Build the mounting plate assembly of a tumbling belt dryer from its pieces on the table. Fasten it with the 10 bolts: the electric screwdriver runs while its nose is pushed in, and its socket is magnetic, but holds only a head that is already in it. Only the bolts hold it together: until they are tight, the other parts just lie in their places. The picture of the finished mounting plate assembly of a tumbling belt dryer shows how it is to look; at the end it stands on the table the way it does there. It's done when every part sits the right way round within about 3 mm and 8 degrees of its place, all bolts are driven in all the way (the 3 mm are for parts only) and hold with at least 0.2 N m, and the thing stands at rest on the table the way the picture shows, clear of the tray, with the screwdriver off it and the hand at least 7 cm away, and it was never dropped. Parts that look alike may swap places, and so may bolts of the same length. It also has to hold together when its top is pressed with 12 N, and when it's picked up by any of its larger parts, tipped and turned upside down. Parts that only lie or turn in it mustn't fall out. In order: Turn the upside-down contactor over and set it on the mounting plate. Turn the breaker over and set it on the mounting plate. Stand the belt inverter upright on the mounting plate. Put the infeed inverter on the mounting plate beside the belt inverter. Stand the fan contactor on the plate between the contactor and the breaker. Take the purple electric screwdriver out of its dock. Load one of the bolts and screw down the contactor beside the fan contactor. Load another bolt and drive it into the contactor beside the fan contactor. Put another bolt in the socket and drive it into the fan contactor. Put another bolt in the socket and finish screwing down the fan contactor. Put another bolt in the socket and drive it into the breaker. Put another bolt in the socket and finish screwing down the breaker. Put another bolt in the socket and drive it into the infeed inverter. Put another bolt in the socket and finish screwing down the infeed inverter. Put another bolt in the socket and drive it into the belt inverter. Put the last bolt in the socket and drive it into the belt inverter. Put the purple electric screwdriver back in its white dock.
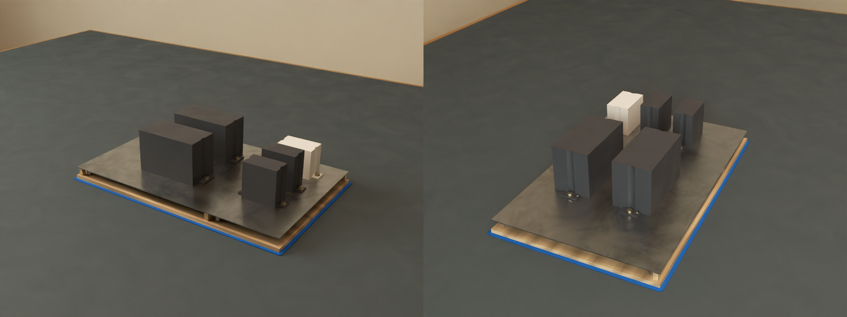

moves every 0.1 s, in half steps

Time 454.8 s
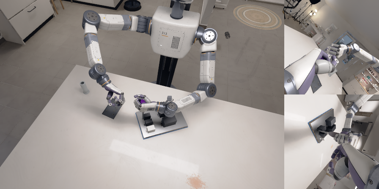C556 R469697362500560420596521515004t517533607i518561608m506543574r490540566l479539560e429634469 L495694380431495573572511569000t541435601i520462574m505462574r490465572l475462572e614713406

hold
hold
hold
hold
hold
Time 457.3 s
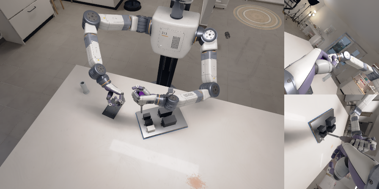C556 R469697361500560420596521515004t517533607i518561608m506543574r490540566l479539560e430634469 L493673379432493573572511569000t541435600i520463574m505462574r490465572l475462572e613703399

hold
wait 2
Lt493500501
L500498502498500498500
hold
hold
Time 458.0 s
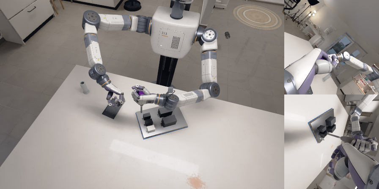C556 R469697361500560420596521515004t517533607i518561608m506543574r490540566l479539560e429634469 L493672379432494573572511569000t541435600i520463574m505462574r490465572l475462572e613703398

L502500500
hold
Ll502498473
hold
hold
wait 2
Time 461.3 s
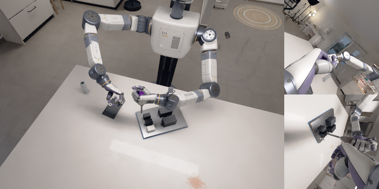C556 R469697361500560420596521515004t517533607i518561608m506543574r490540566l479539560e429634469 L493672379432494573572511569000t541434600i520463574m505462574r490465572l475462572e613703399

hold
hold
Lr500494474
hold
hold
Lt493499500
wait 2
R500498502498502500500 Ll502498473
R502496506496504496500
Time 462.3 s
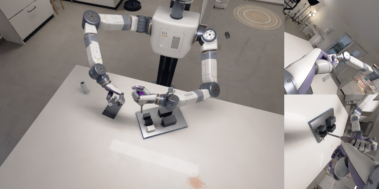C556 R469697362499559419597521514004t517533607i518561608m506543574r490540566l479539560e429634469 L493672379432494573572511569000t541435600i520463574m505462574r490465572l475462572e613703399

R504492512490508492500
R506488518482516488500
R508486526474522484500
R510480530470526480500
R512478534466530478500
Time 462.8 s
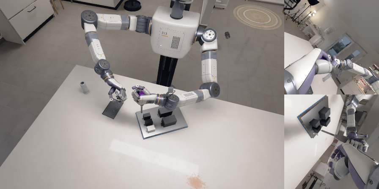C556 R471692367491544410599509494004t517533607i518561608m506543574r490540566l479539560e423640480 L493672379432494573572511569000t541435600i520463574m505462574r490465572l475462572e613703399

R512478534464532476500
R512478536466532476500 Lr501494474
R510476534470532480500
R512474532478532484500 L500498500498500500500l503498473
R516470532492530490500
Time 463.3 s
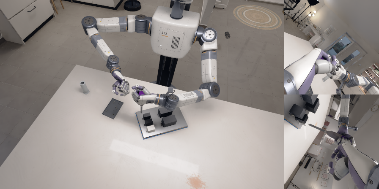C556 R473686375471525408593487467004t517533607i518561608m506543574r490540566l479539560e419656493 L493672379432494573572511569000t541435600i520463574m505462574r490465572l475462572e613703399

R516470530508528494500
R516470528524528500500
R514472524536528504500 Lt493500501
R512472524542526507500
R512472526544526507500
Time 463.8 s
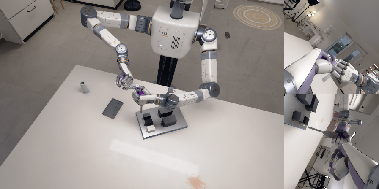C556 R475679382450545426583500444004t517533607i518561608m506543574r490540566l479539560e422638488 L493672379432494573572511569000t541435600i520463574m505462574r490465572l475462572e613703399

R510474524540524507500
R510478522534520504500
R506486514526516502500
R504492510516510502500
R502496504 Lt494500502l502498473
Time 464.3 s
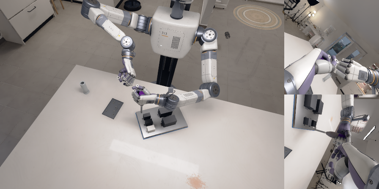C556 R476676387439558445574517435004t517533607i518561608m506543574r490540566l479539560e429622483 L493672379432494573572511569000t541435600i520463574m505462574r490465572l475462572e613703399

R502498502502502500500
hold
hold
R500500500
hold
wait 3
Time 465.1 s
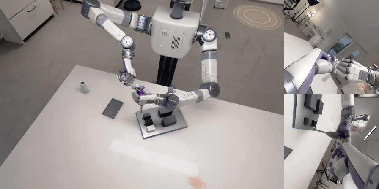C556 R476676387439558446574517435004t517533607i518561608m506543574r490540566l479539560e429621483 L493672379432494573572511569000t541435601i520463574m505463574r490465572l475462572e613703399

hold
Lt493499501l503498473
hold
Lt493499500
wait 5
Lt494500502
hold
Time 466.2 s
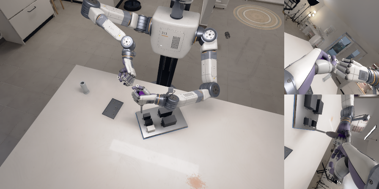C556 R476676387439558446574517435004t517533607i518561608m506543574r490540566l479539560e429621483 L493672379432494573572511569000t541435600i520463574m505462574r490465572l475462572e613703399

Ll502498473
hold
hold
hold
hold
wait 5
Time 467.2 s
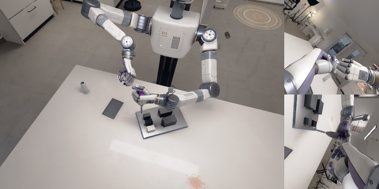C556 R476676387439558446574517435004t517533607i518561608m506543574r490540566l479539560e429621483 L493672379432494573572511569000t541435601i520463574m505463574r490465572l475462572e613703399

Ll503498473
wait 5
Lr500494474
hold
Lt493500500
hold
Ll502498473
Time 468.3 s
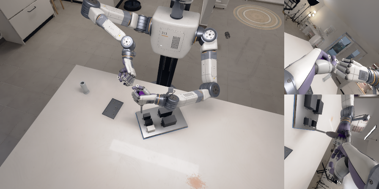C556 R476676387439558446574517435004t517533607i518561608m506543574r490540566l479539560e429621483 L493672379432494573572511569000t540434600i520463574m505463574r490465572l475462572e613703399

hold
Lt494500502
hold
hold
Lt494500502
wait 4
Ll503498473
Lr501493474
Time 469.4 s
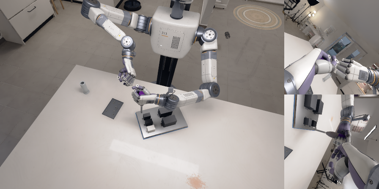C556 R476676387439558446574517435004t517533607i518561608m506543574r490540566l479539560e429621483 L493672379432494573572511569000t541435601i520463574m505463574r490465572l475462572e613703399

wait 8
Ll502498473
hold
hold
hold
hold
hold
R498504500504500498500 L500506500
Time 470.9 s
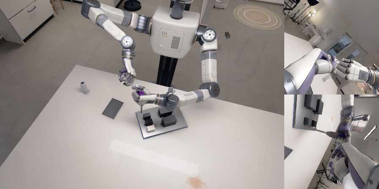C556 R476676387439558446574517435004t517533607i518561608m506543574r490540566l479539560e429621483 L493672379432494573572511569000t541435601i520463574m505463574r490465572l475462572e613703399

R494512500508502496500 L498516500m501496478
R490528498514508490500 L500530500
R486544498520512484500e494524484 L500542502t494499501
R482558496526514480500 L504552502l503498473
R478566494532516476500 L506554502e504526520
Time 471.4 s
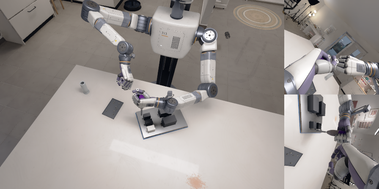C556 R473686387443573462571520432004t517533607i518561608m506543574r490540566l479539560e429625480 L493682379432494573572511569000t541435601i520463574m505463574r490465572l475462572e612708402

R476566492532516476500 L508552502
R478560494528514480500 L506544504r500494474
R482546496522512484500 L504534504
R488530498514508488500 L504526502
R494516498508504494500 L504518500e504506504
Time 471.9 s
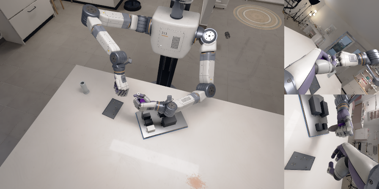C556 R469699387452586484567524429004t517533607i518561608m506543574r490540566l479539560e429628475 L495692380431494573572511569000t541435601i520463574m505463574r490465572l475462572e612713406

R498508500 L502512500t493499500
hold
hold
L500500502l502498473
hold
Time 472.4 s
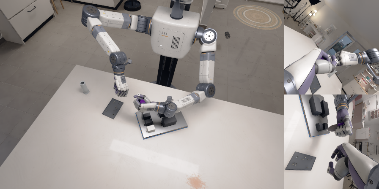C556 R469700387452587485567524429004t517533607i518561608m506543574r490540566l479539560e429629474 L495693380432494573572511569000t541434600i520463574m505463574r490465572l475462572e612714407

hold
L500498500
Lt494500502
hold
hold
hold
hold
hold
Ll503498473
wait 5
Lr501493474
hold
hold
hold
Lt493499500
Ll502498473
hold
hold
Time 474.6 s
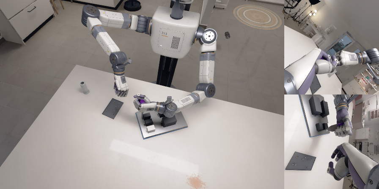C556 R469700387452586485567524429004t517533607i518561608m506543574r490540566l479539560e429629474 L495693380432494573572511569000t540434600i520463574m505463574r491465572l475462572e612714407

hold
Lt494500502
hold
hold
hold
hold
hold
Ll503498473
hold
hold
Lm500497478r500494474
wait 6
Ll502498473
hold
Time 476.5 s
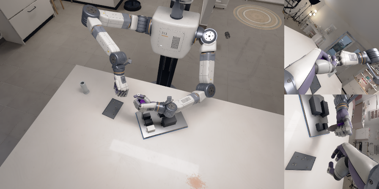C556 R469700387452586485567524429004t517533607i518561608m506543574r490540566l479539560e429629474 L495693380432494573572511569000t541435601i520463574m505463574r490465572l475462572e612714407

hold
Lm501496478
Li502495478
Lt494499500
hold
Li501495478
hold
hold
Ll503498473
Lt494500502
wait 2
Lt493500501
Lr501493474
hold
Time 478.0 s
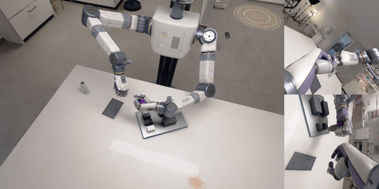C556 R469700387452586485567524429004t517533607i518561608m506543574r490540566l479539560e429629474 L495693380432494573572511569000t541435600i520463574m505463574r490465572l475462572e612714407

hold
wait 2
L504498502i500495478
L506500502l502498473
L506502500
L504502500
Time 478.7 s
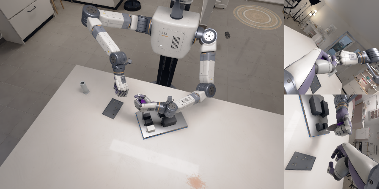C556 R469700387452586485567524429004t517533607i518561608m506543574r490540566l479539560e429629474 L496694380432494573572511569000t541435600i520463574m505463574r491465572l475462572e613714407

L502502500i501495478
L500504502
L500506500
hold
L500508500
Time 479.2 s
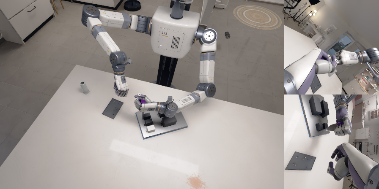C556 R469700387452586485567524429004t517533607i518561608m506543574r490540566l479539560e429629474 L496694380432494573572512569000t541435600i520463574m505463574r491465572l475462572e613714407

hold
L500500498l503498473
L502498498
Lt494499502
Lr500494474
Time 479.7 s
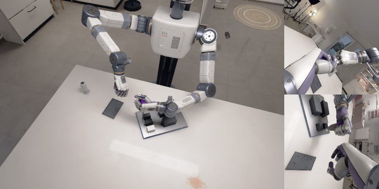C556 R469700387452586485567524429004t517533607i518561608m506543574r490540566l479539560e429629474 L496694380432494573572512569000t541435601i520463574m505463574r491465572l475462572e613714407

hold
L500502500
Lt494499500
hold
L502502500
Lt493499500l502498473
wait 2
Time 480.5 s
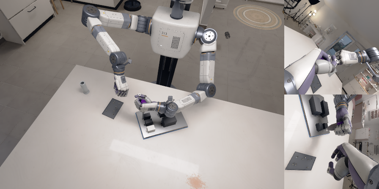C556 R469700387452586485567524429004t517533607i518561608m506543574r490540566l479539560e429629474 L496694380432495573572512568000t541435600i520463574m505463574r490465572l475462572e614714407

hold
hold
hold
Li502495478
hold
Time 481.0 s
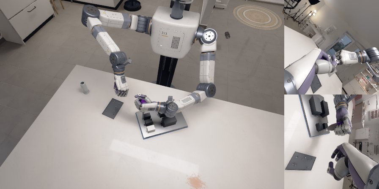C556 R469700387452586485567524429004t517533607i518561608m506543574r490540566l479539560e429629474 L496694380432495573572512568000t541435600i520463574m505463574r490465572l475462572e614715407

L500502500
Lt494499501i501495478
hold
Ll503498473
hold
hold
